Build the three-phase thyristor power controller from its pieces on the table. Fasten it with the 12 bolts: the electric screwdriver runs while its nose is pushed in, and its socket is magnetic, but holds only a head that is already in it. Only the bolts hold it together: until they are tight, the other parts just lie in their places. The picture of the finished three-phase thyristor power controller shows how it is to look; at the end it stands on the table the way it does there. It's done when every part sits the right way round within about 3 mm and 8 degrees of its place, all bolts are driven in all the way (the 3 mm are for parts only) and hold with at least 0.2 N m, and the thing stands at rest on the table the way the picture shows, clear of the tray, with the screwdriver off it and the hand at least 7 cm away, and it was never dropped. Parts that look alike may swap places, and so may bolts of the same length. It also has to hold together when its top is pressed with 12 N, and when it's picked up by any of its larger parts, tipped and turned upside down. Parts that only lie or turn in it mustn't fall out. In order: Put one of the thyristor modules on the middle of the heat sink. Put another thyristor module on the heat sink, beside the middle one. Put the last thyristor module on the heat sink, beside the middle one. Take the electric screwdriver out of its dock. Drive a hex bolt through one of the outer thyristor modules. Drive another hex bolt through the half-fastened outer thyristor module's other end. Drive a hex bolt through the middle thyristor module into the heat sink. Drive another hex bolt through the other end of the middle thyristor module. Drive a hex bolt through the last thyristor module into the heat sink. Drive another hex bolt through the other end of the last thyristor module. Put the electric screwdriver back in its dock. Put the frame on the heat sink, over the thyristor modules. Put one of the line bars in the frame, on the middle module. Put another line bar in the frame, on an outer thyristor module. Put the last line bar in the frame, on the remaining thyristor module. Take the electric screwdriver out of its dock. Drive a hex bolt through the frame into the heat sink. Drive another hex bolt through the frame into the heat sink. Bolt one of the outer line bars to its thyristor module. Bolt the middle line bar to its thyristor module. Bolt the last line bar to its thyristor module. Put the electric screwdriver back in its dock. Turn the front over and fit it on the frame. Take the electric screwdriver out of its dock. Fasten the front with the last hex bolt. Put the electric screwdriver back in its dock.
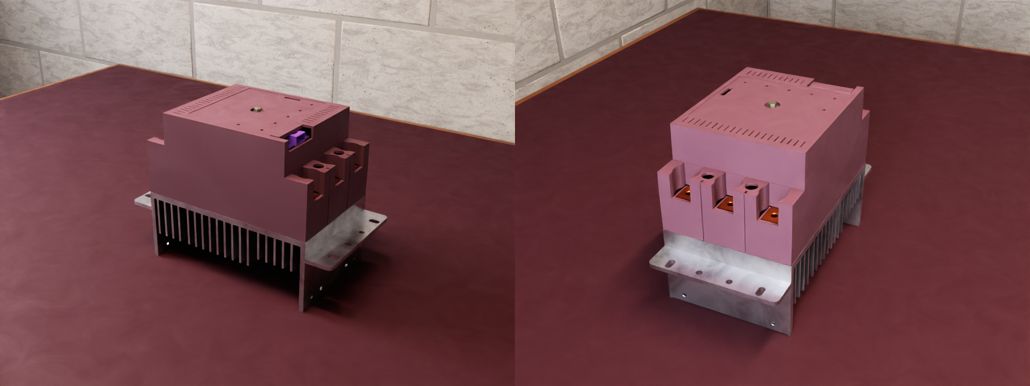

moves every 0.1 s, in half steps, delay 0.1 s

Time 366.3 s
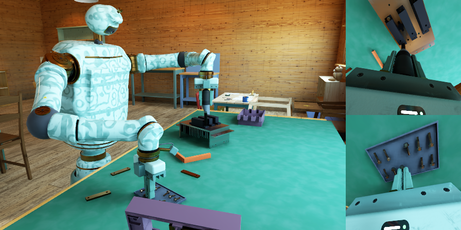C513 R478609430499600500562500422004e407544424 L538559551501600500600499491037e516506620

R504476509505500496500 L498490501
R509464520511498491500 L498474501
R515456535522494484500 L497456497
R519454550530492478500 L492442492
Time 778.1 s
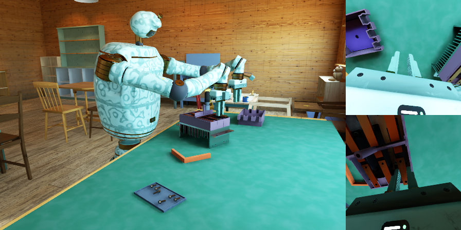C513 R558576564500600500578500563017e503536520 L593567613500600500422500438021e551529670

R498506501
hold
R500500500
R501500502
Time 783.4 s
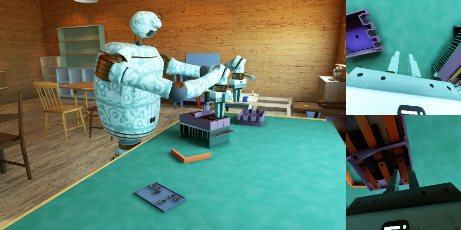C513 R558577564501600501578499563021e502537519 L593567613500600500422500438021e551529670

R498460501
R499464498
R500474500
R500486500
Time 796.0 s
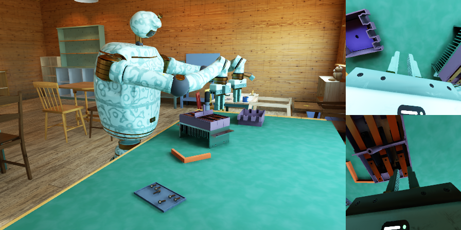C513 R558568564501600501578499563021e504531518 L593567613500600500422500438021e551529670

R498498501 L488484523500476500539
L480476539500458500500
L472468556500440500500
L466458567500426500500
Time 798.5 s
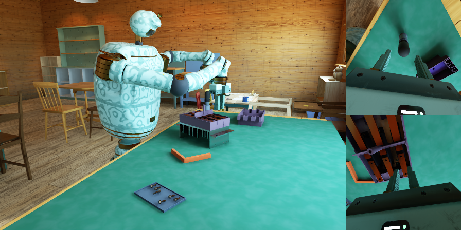C513 R558568564501600501578499563021e504530519 L560558687501600500600499508062e493502717

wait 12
L498500501
hold
hold
hold
L500504500
L498512501
L498526501
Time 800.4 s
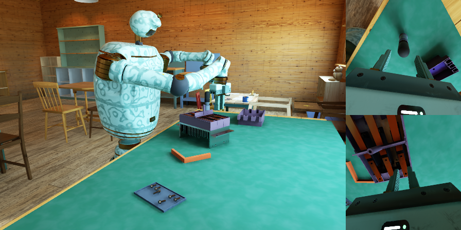C513 R558568564501600501578499563021e504530519 L560559687501600500600499508062e493502717

L500540500
L500548500
L498550501
L498550501500500500500
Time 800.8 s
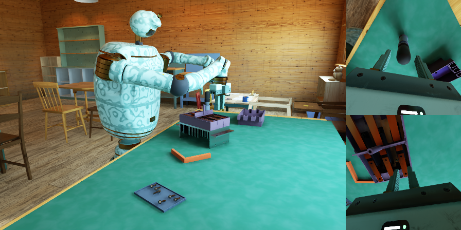C513 R558568564501600501578499563021e504530519 L560568687501600500600499508062e494503717

L500546500
L499540498500500500500e508512499
L497536499
L498526501
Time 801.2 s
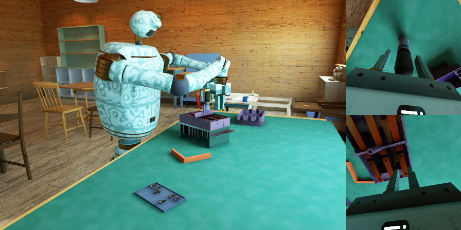C513 R558568564501600501578499563021e504530518 L560579687500600500600500508062e496505717

L498514501
L500506500
L500502500
hold
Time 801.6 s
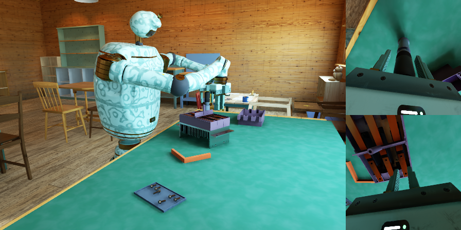C513 R558568564501600501578499563021e504531518 L560582687500600500600500508062e497505716

L498498501500500500460
L500498500500500500460
L500498500500500500460
L497500499500500500490
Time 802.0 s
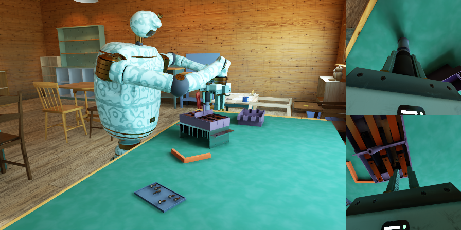C513 R558568564501600501578499563021e504531518 L560582687500600500600500508037e497505716

L497500499500500500490
L497500499500500500490
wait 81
R497500499500500500491
R495500493500506500500 L497494499
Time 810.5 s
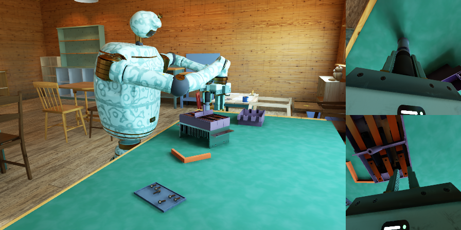C513 R558568564501600501578499563020e504531518 L560582687501600500600499508037e497505716

R492500486500514500500 L498488501
R484502468500530500500 L500472500
R475506447500548500500 L500456500
R468508431501564502500 L500444500
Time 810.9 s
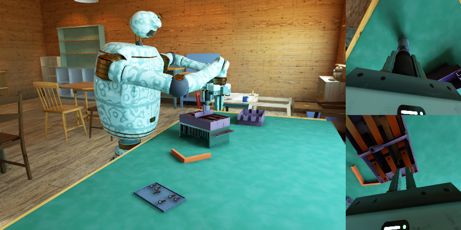C513 R556568559501600500588499548012e503531513 L560578687500600500600500508037e496505716

R462508421501576502500 L500436500e492496501
R457508414501582502500 L498434501
R453508411499582503500e455490410 L496436502
R454508409499582503500 L497438499
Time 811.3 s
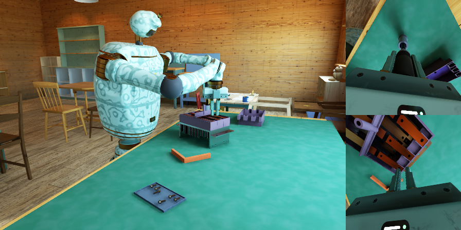C513 R547570541501600500600499492012e496529494 L560564688501600500600499508037e494503717

R455508410501584502500 L501440493
R455506410501584502500 L503446477500504500500
R453504411502582504500e437486434 L505456456500510500500
R456504412501582502500 L506468432501514502500
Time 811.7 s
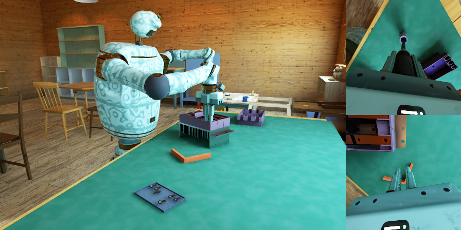C513 R537572521500600500575500434012e484526476 L560552684501600500600499506037e494501716

R457508414499584503500 L506478413498516501500e560516487
R457510414499584503500 L507482404498518501500
R458508413501582502500 L506482402500520500500
R458514412501580502500 L505484400500520500500
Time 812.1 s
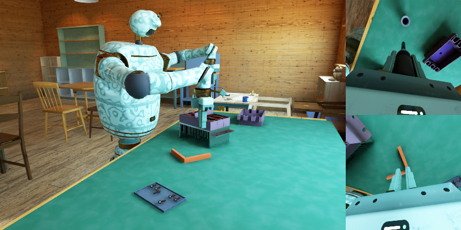C513 R527574503499600501521501402012e468523464 L562547665500600500600500493037e507504714

R456520412500580500500 L508482401500520500500
R454524413500582500500e426502471 L508482401498520501500
R454526413501582502500 L509482398498520501500
R454526413499582503500 L509480398500520500500e585514429
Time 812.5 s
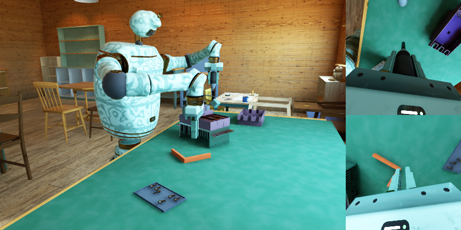C513 R517579483499600502459501409012e452522457 L563544643499600500597501478037e526511704

R457524414498582501500 L507480399499520498500e574490429
R456526417500580500500 L505482400499520498500e565476429
R457528416500580500500 L506482397498520501500e556468424
R459526415498582501500 L503484396498520501500e549464422
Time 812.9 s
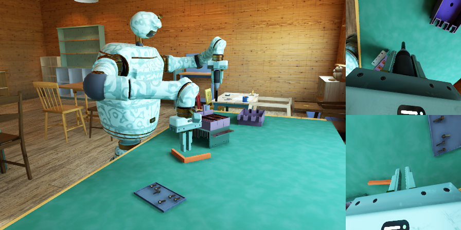C513 R507585465499600502413501451012e437522453 L565541620499600500593501463037e543511687

R456530419498582501500 L496488399497520499500
R460532417500580500500 L489492403499520498500
R461530414500580500500 L478492403497520499500
R457530416498582501500 L468494405498520501500
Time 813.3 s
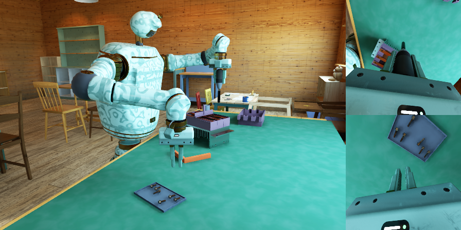C513 R499592446500600502401500512012e428521453 L563538597500600501586501449037e554505668

R458526418497582499500 L467496408498520501500
R461526423497574499500 L467498408497520499500
R467524434500566500500 L465500408497520499500e511506408
R476518454500548500500 L464498407498520501500
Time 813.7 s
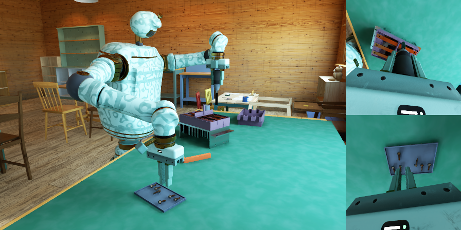C513 R490598428501600502425499566012e425522453 L555538576500600500577500436037e558503648

R484510472497530499500 L466496406498520501500
R492504486497516499500 L464494407498520501500
L464494407498520501500
L467494408497520499500e478506407
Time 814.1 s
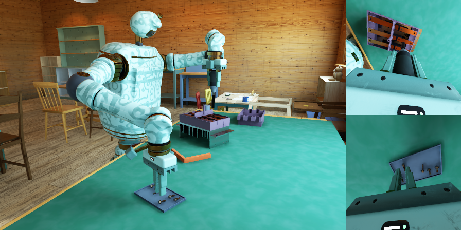C513 R487600423501600501441500581012e424523453 L547537556499600501566501425037e558502627

L469496407497520499500
L469496413498520501500
L471496423498516501500
R498498501 L480494443497512499500
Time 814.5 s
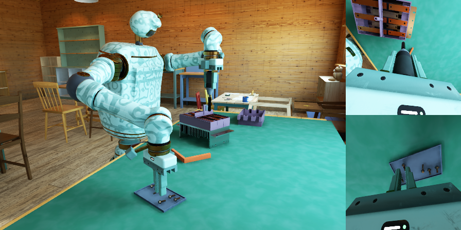C513 R487601423501600501441500581012e425522453 L540537536499600501554502416037e551503606

L490496467497508499500
L496498486
L500498496
hold
